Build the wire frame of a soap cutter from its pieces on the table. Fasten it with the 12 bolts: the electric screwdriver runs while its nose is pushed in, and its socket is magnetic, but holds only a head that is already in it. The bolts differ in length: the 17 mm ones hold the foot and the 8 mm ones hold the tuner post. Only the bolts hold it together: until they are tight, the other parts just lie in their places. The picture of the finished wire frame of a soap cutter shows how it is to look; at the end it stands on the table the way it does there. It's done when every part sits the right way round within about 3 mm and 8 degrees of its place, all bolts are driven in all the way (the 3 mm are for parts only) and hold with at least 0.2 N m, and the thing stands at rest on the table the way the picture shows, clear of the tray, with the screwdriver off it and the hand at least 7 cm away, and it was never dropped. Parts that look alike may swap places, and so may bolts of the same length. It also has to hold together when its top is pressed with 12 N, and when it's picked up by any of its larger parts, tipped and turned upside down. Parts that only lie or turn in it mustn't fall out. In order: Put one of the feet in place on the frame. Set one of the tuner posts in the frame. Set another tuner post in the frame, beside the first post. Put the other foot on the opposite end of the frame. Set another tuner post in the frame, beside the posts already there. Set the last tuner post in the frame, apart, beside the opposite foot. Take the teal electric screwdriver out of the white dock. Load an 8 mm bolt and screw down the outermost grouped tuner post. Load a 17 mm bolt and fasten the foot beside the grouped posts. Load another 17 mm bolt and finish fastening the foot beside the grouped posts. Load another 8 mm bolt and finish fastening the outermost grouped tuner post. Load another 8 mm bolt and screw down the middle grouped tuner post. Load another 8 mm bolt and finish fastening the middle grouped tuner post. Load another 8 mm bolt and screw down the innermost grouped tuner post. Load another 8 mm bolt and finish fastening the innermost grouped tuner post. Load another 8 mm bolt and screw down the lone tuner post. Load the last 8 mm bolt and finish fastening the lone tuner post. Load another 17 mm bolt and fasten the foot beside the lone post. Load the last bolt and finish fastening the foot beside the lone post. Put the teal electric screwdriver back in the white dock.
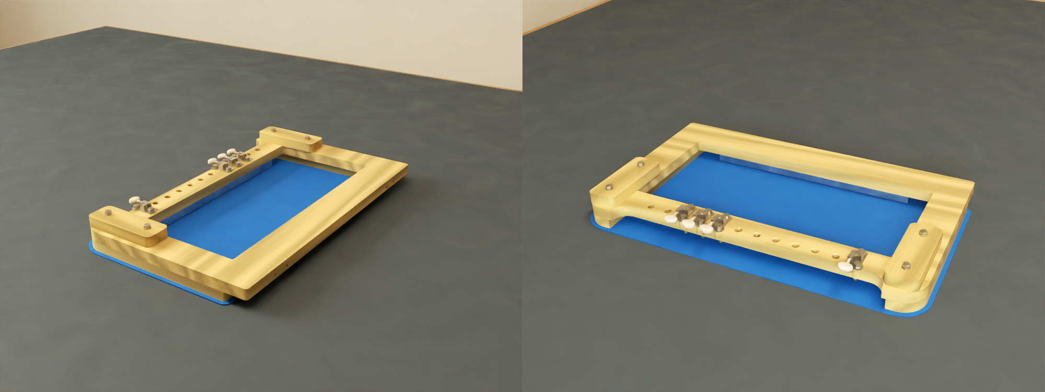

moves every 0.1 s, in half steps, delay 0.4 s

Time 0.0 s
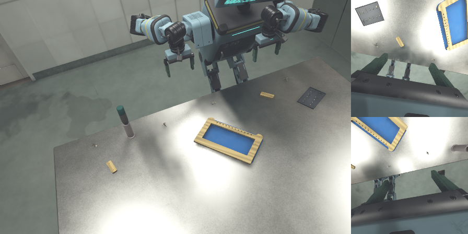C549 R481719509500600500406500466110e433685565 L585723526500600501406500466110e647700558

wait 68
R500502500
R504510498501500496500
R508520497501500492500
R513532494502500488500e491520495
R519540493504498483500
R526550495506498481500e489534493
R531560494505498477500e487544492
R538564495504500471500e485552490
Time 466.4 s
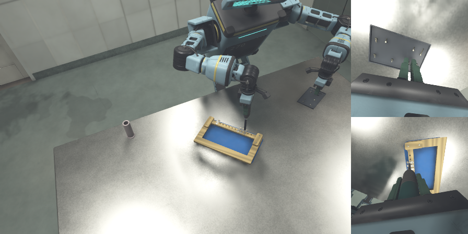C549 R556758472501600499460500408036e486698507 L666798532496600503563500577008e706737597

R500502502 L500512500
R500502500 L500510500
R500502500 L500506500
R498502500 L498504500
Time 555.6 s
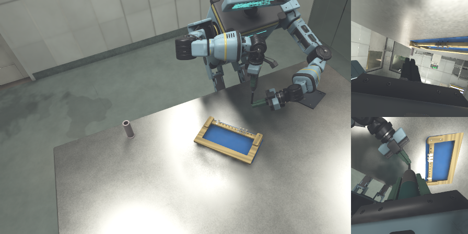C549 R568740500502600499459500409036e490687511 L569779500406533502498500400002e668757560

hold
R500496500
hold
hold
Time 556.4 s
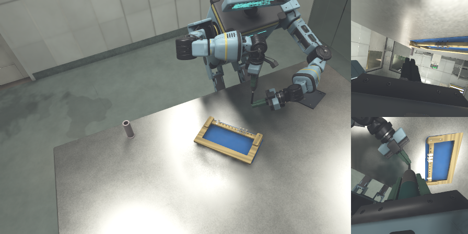C549 R568739500501600499460500408036e491687511 L569779500405533502498500400002e668757560

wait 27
L500502500500500500514
L500502500500500500507
hold
hold
L502498500
R500494500 L510496501
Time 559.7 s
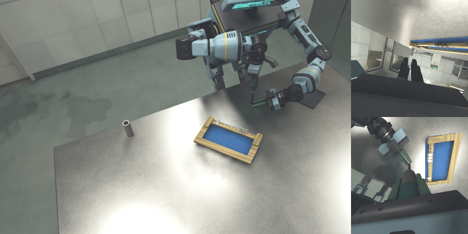C549 R568739500501600499460499408036e491687511 L569780500405533502498500400008e667757560

R498490498 L522494499
R495488493 L534490502496502499500
R485494480 L545488504488506498500
R471506461 L555490507473512493500
R459520447 L558496511458520489500
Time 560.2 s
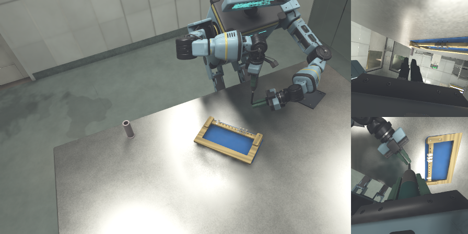C549 R568739500501600499460499408036e491687511 L570779500405533501498500400008e669757561

R449532436 L554502515446530487500
R445540432 L551510520435538484500e524486513
R447542430 L553512521427544483500
R451540436 L555512523425548483500
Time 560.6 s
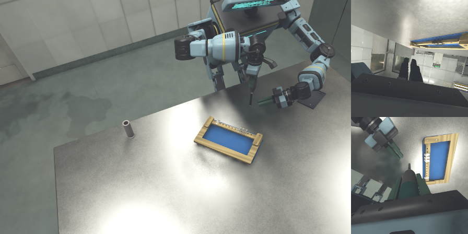C549 R565739496501600499460499408036e489688511 L579777501406535502494490401008e674756564

R461544449 L553514523429550485500
R471540463 L549514522432554487500e520488512
R483532480500500500500 L551514522432558487500
R493520493 L553514523434560486500
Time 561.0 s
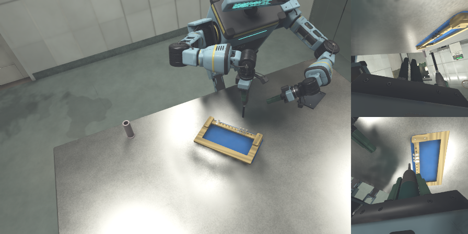C549 R554747481501600499460499408036e481696510 L591779504412547507467449421008e679753567

R500510498 L551514524438562488500
R500502500 L549514524442564489500
R500500502e500494502 L553512521442568489500
L557510521442572491500e518484512
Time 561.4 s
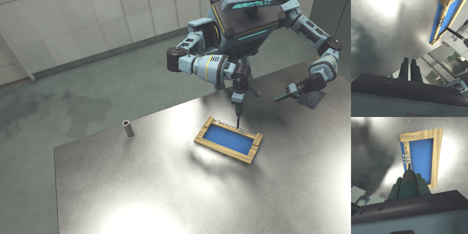C549 R547756473501600499460500408036e478701510 L602782509421561511439425474008e684752570

L559510523444574491500
R500498500 L555512523449576492500
L553514523455576494500
L551512522459576493500
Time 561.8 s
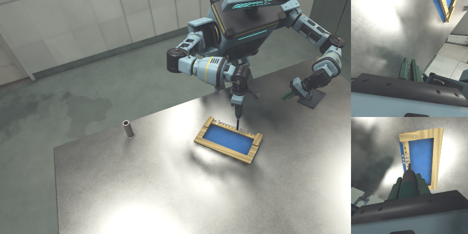C549 R547758473501600499460500408036e478701510 L615785515435574516438436546008e689750574

L553510521461580493500e516486512
L553510521463584495500
L555510521467582496500
L551510520471578498500
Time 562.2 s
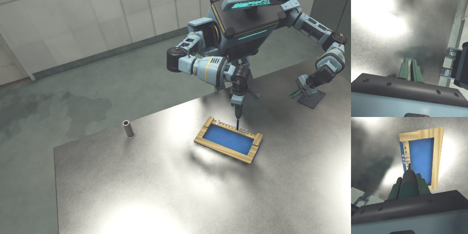C549 R547758473501600499460499408036e478701510 L625787519447583519470461587008e691749576

L545516518475572497500
L536524515482560498500e510494513
L526528511488542500500
L517528504494524499500
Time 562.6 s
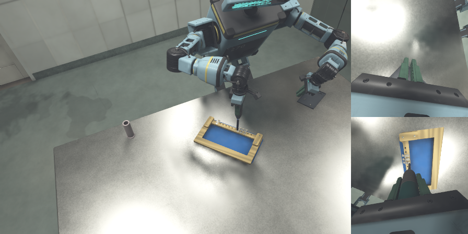C549 R547758473501600499460499408036e478701510 L637790523463590522525487596008e694747579

L508526503
L502516500
L500506500
hold
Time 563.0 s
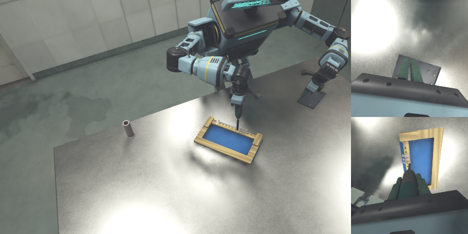C549 R547758473501600499460499408036e478701510 L645795527474594523566500575008e696746582

hold
hold
L500500500
hold
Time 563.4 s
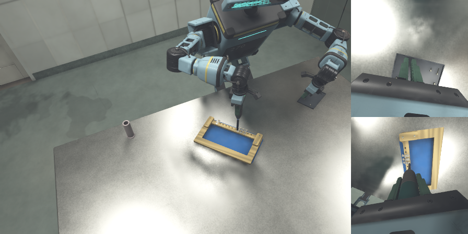C549 R547758473501600499460499408036e478701510 L646798527475594523567500574008e696747582

hold
hold
hold
hold
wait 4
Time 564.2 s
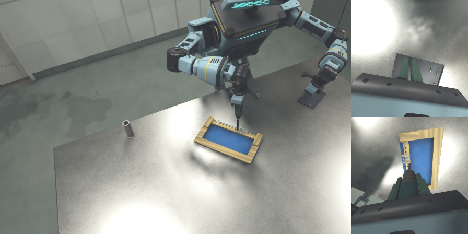C549 R547758473501600499460499408036e478701510 L646798527475594523567500574008e696747582

hold
hold
hold
hold
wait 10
